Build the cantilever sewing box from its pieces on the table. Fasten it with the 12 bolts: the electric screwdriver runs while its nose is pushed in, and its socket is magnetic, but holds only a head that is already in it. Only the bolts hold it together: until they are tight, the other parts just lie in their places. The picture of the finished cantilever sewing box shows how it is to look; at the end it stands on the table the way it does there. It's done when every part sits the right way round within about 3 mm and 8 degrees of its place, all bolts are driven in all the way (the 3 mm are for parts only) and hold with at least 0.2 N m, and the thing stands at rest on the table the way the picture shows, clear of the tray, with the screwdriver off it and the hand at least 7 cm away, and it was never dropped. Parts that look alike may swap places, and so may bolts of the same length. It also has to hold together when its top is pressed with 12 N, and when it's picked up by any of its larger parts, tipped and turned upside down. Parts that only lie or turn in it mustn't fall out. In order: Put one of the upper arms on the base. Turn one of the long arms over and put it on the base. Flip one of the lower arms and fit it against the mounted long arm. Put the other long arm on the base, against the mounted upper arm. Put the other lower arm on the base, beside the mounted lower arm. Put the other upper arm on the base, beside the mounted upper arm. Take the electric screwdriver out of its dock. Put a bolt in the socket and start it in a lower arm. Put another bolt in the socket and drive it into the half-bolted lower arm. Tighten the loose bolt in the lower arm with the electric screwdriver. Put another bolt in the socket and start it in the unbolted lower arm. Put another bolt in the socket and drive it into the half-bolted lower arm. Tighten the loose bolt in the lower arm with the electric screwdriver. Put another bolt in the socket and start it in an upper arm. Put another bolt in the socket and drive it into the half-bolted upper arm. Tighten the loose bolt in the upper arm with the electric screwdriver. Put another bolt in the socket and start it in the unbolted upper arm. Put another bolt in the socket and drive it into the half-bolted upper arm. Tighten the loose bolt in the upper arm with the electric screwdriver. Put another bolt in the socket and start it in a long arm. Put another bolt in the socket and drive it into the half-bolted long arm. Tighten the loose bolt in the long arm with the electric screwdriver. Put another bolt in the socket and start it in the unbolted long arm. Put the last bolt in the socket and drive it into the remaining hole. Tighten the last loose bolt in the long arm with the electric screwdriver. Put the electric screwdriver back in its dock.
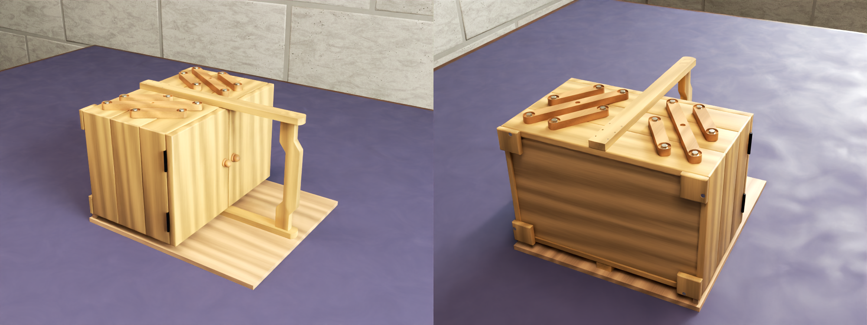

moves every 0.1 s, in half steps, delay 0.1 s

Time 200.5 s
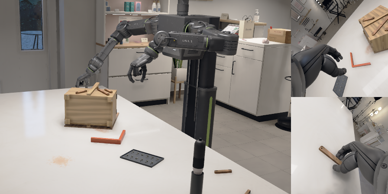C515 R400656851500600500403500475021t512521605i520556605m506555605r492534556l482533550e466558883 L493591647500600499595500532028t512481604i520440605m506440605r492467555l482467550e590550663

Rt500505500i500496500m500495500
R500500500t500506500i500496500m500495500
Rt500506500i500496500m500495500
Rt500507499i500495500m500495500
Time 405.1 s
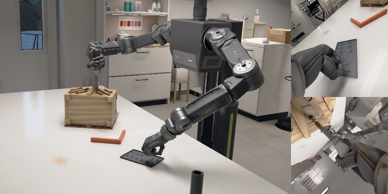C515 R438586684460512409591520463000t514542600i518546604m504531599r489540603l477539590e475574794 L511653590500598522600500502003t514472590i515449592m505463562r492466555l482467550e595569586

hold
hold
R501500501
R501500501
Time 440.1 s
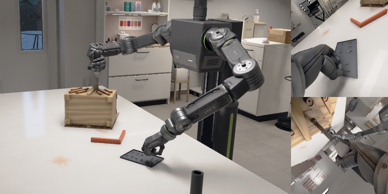C515 R438588685460512409591520463000t514541601i518546603m504532600r489540603l477539590e476574794 L511653590500598522600500502003t514472590i515449592m505463562r492466555l482467550e595569586

hold
R501500501
hold
R503500500
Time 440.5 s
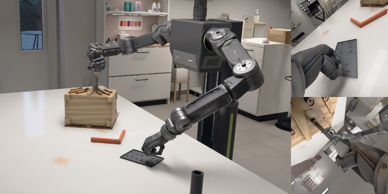C515 R438588685460512409591520463000t514541601i518546603m504532600r489540603l477539590e476574794 L511653590500598522600500502003t514472590i515449592m505463562r492466555l482467550e595569586

R504502502
hold
R501502501
hold
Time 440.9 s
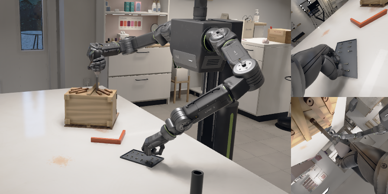C515 R438588685460512409591520463000t514541601i518546603m504532600r489540603l477539590e476574794 L511653590500598522600500502003t514472590i515449592m505463562r492466555l482467550e595569586

hold
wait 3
R503498500
R504496502i499482491
R506494503
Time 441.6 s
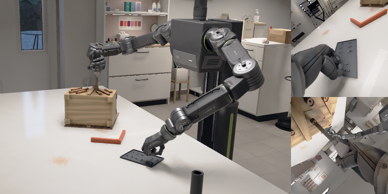C515 R438588685460512409591520463000t514541601i518546603m504532600r489540603l477539590e476574794 L511653590500598522600500502003t514472590i515449592m505463562r492466555l482467550e595569586

R506494503
R506496503
hold
R504500502
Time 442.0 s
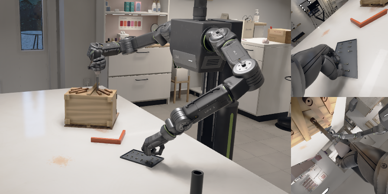C515 R439587685460512409591520463000t514541601i517547604m504532600r489540603l477539590e476574795 L511653590500598522600500502003t514472590i515449592m505463562r492466555l482467550e595569586

hold
R503502500
hold
hold
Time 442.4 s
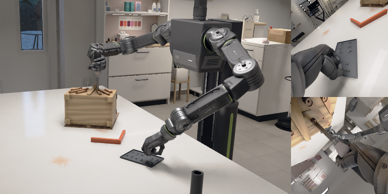C515 R439588685460512409591520463000t514541601i517547604m504532600r489540603l477539590e476574795 L511653590500598522600500502003t514472590i515449592m505463562r492466555l482467550e595569586

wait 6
R501496501
hold
R501494504t504513494l500499500
hold
R503496503
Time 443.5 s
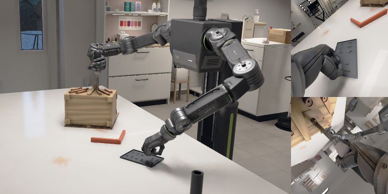C515 R439588685460512409591520463000t514541601i517547604m504532600r489540603l477539591e476574795 L511653590500598522600500502003t514472590i515449592m505463562r492466555l482467550e595569586

hold
R501500501
R501502501
hold
hold
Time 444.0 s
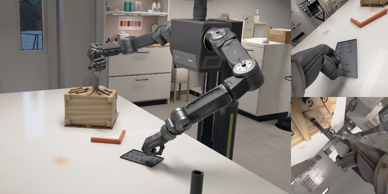C515 R439588685460512409591520463000t514541601i517547604m504532600r489540603l477539591e476574795 L511653590500598522600500502003t514472590i515449592m505463562r492466555l482467550e595569586

hold
R501500501
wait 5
R503496500
R503494500
hold
R501494501
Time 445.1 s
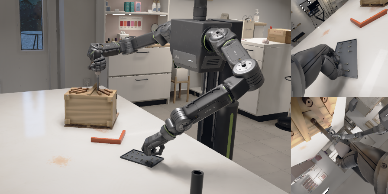C515 R439588685460512409591520463000t514541601i517547604m504532600r489540603l477539591e476574795 L511653590500598522600500502003t514472590i515449592m505463562r492466555l482467550e595569586

hold
R501498501
R501500501
hold
R501502501
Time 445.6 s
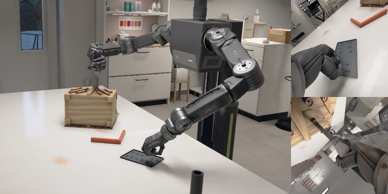C515 R439588685460512409591520463000t514541601i517547604m504532600r489540603l477539591e476574795 L511653590500598522600500502003t514472590i515449592m505463562r492466555l482467550e595569586

Rl501499499
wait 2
Rt503513494m500502501
hold
Rm500500501
hold
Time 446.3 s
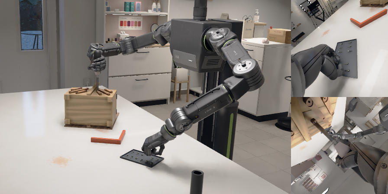C515 R439588685460512409591520463000t514541601i517547604m504532600r489540603l477539590e476574795 L511653590500598522600500502003t514472590i515449592m505463562r492466555l482467550e595569586

R503498503
R503496503i500481490m500502501l500499500
R503494503
hold
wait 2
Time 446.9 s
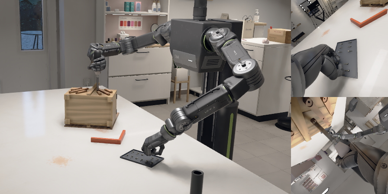C515 R439588685460512409591520463000t514541601i517547604m504532600r489540603l477539590e476574795 L511653590500598522600500502003t514472590i515449592m505463562r492466555l482467550e595569586

R503498503m500501501l500499500
R501500501
R501502501
hold
Ri500482490
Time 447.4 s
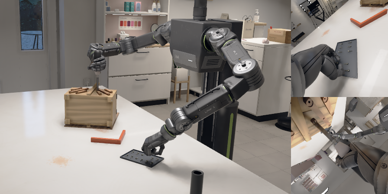C515 R439588685460512409591520463000t513541601i517546603m504532600r489540603l476540591e476574795 L511653590500598522600500502003t514472590i515449592m505463562r492466555l482467550e595569586

hold
R501500501
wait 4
R501498501
R501494501
R503494500
hold
Rm500501500
hold
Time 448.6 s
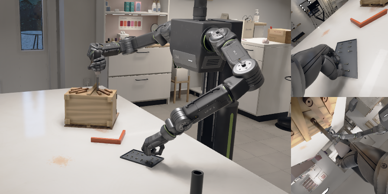C515 R439588685460512409591520463000t513541601i517546603m504532600r489540603l476540591e476574795 L511653590500598522600500502003t514472590i515449592m505463562r492466555l482467550e595569586

R503498503m500500501
R501500501m500500501l501499499
R501502501
hold
Rl501499500
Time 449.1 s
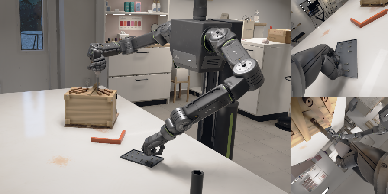C515 R439588685460512409591520463000t513541601i517546603m504532600r489540603l477539590e476574795 L511653590500598522600500502003t514472590i515449592m505463562r492466555l482467550e595569586

hold
Rm500500499
Ri500482491l500499500
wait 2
Ri500482491m500500501
hold
R503496500
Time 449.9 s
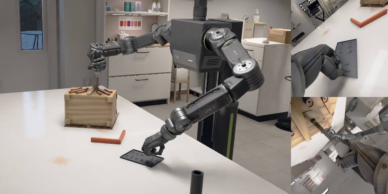C515 R439588685460512409591520463000t513541601i518546604m504532600r489540603l476540591e476574795 L511653590500598522600500502003t514472590i515449592m505463562r492466555l482467550e595569586

R503494500l501499499
Rm500500499
R501496501
Rm500499499l501498500
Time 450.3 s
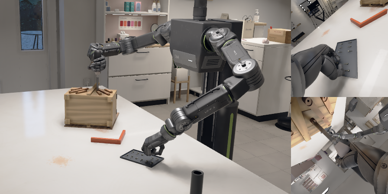C515 R439588685460512409591520463000t514541601i519546603m504532600r489540603l477539590e476574795 L511653590500598522600500502003t514472590i515449592m505463562r492466555l482467550e595569586

R503500503m500501501
hold
R501502501t504513494i498482490l501499499
R501502501
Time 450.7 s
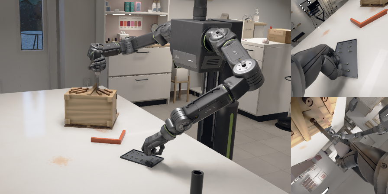C515 R439588685460512409591520463000t513541601i517546603m504532600r489540603l477539590e476574795 L511653590500598522600500502003t514472590i515449592m505463562r492466555l482467550e595569586

hold
Rm500502501
Rl501499500
hold
Ri499482491m500500501
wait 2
R501496501i498482490m500502501
R501494501
Rm500501501
R501494501
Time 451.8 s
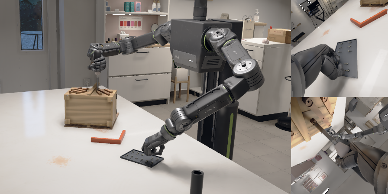C515 R439588685460512409591520463000t514541601i518546603m504532600r489540603l477539591e476574795 L511653590500598522600500502003t514472590i515449592m505463562r492466555l482467550e595569586

R501496501m500501501
R501498501
R501500501
R501502501
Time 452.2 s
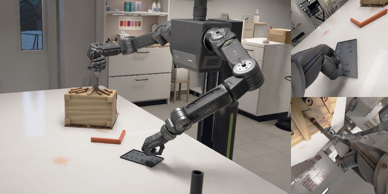C515 R439588685460512409591520463000t514541601i518546603m504532601r489540603l477539591e476574795 L511653590500598522600500502003t514472590i515449592m505463562r492466555l482467550e595569586

hold
R504502502
hold
hold
hold
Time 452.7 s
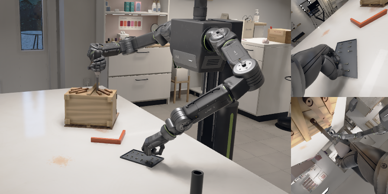C515 R439588685460512409591520463000t514541601i518546603m504532601r489540603l477539591e476574795 L511653590500598522600500502003t514472590i515449592m505463562r492466555l482467550e595569586

Rm500501500
hold
R501500501
hold
R501496501l502499499
R501494504
hold
R503494506
R501496504
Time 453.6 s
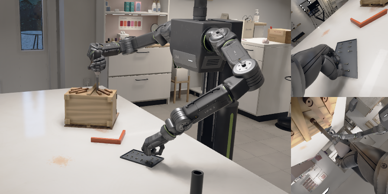C515 R439588685460512409591520463000t514541601i518546603m504532600r489540603l478539590e476574795 L511653590500598522600500502003t514472590i515449592m505463562r492466555l482467550e595569586

R503498503l500499500
R501500501
R501502501t505514494
hold
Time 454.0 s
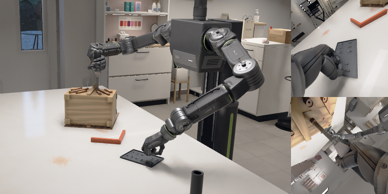C515 R439588685460512409591520463000t514541601i518546603m504532600r489540603l477539590e476574795 L511653590500598522600500502003t514472590i515449592m505463562r492466555l482467550e595569586

R503502503
hold
Ri499483491
hold
Rm500501502l500499500
Rt505515493
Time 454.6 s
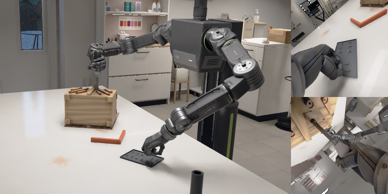C515 R439588686460512409591520463000t514540601i516546603m504532601r489540603l476539591e476574795 L511653590500598522600500502003t514472590i515449592m505463562r492466555l482467550e595569586

R503500500
R503498500i501483492m500502501
R503496500
R503494500
R503492500m500501500
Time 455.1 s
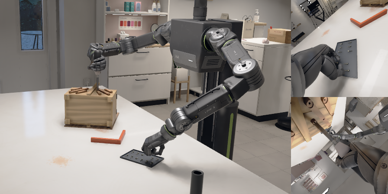C515 R439588685460512409591520463000t514540601i515547604m504532601r489540603l476539591e476574795 L511653590500598522600500502003t514472590i515449592m505463562r492466555l482467550e595569586

hold
R503496500t504515493
hold
R501500501
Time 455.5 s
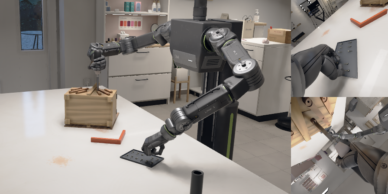C515 R439587685460512409591520463000t514541601i515547604m504532600r489540603l477539591e476574795 L511653590500598522600500502003t514472590i515449592m505463562r492466555l482467550e595569586

R503502503
R503502503
hold
Rt504514493
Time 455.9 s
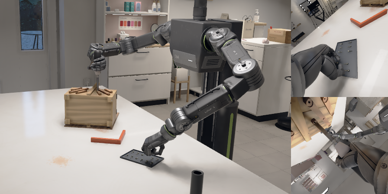C515 R439588685460512409591520463000t514541601i515547604m504532600r489540603l476539591e476574795 L511653590500598522600500502003t514472590i515449592m505463562r492466555l482467550e595569586

hold
Rl500499500
Rt503514494
hold
Rm500501501
R501498501l500499499
R501496501
R501494501
hold
R503494500
